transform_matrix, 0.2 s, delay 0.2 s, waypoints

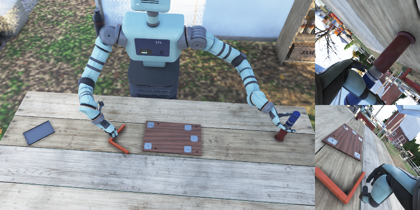R 549 -172 847, 0 0 -100, 49 87 0, 4, tips 14 27 90, 15 51 92, 5 36 62. L 442 723 905, 13 99 -6, -99 13 9, 81, tips 13 11 103, 18 -89 104, 4 -89 105. Base. Camera 1200 114 1905, -63 -5 -77, -8 100 0
right matrix: -0.871 0.491 0.003 0.549 0.491 0.871 -0.001 -0.172 -0.003 0.001 -1.000 0.847; gripper: 0.004; thumb: 0.014 0.027 0.090; index: 0.015 0.051 0.092; middle: 0.005 0.036 0.062
left matrix: -0.100 -0.987 0.125 0.442 -0.052 0.131 0.990 0.723 -0.994 0.092 -0.064 0.905; gripper: 0.081; thumb: 0.013 0.011 0.103; index: 0.018 -0.089 0.104; middle: 0.004 -0.089 0.105
base: 0.000 0.000 0.000

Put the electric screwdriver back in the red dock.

right matrix: -0.871 0.491 0.004 0.549 0.491 0.871 -0.001 -0.173 -0.004 0.001 -1.000 0.846; index: 0.015 0.051 0.091
left matrix: -0.102 -0.987 0.125 0.432 -0.056 0.131 0.990 0.652 -0.993 0.094 -0.069 0.905; thumb: 0.013 0.011 0.104; index: 0.017 -0.089 0.105; middle: 0.004 -0.090 0.105
base: 0.000 0.001 0.000
